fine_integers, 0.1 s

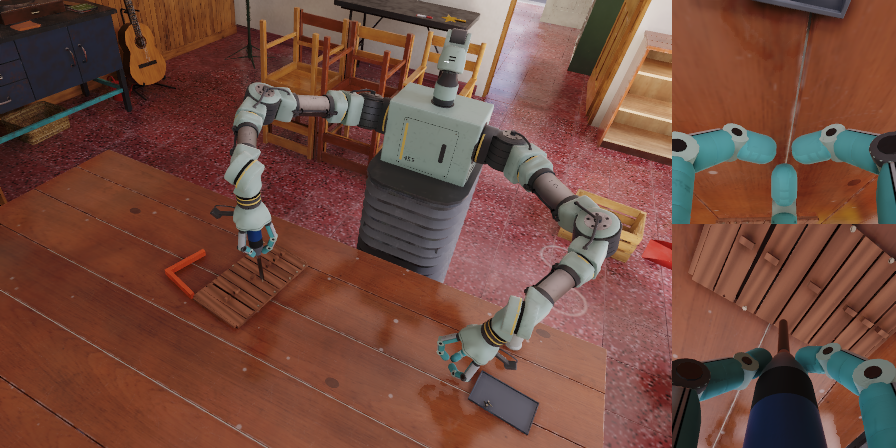R 582 -279 175, -2 9 -100, -99 10 3, 21, tips 0 -18 146, 17 8 146, -17 8 146. L 572 273 58, 8 -41 -91, 84 51 -16, 14, tips 0 15 133, 13 -7 133, -13 -7 132. Base. Camera 1290 244 997, -71 -30 -64, -45 89 8
58186,-27945,17451,-20797,22965,1265,2098,0,-1839,14558,1661,849,14590,-1664,791,14581,57177,27279,5793,13500,24893,-4733,1369,0,1495,13251,1296,-732,13259,-1282,-721,13230,0,0,0

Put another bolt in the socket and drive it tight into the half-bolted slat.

59263,-33275,17226,-22688,21393,589,613,-200,55,13561,-1235,-629,12493,1141,-606,12680,58257,30973,5453,6530,29246,-3960,1390,0,1502,13247,1354,-823,13247,-1292,-703,13207,0,-15,-4
